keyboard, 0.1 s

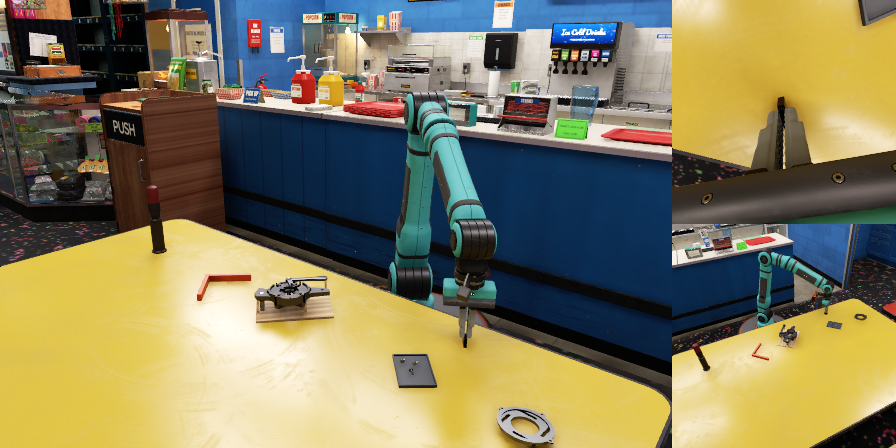R 296 628 1070, 0 100 0, -99 0 16, 5. Base. Camera 1424, 0 33 95, 100 0 0

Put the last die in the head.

> a1 r9 x5
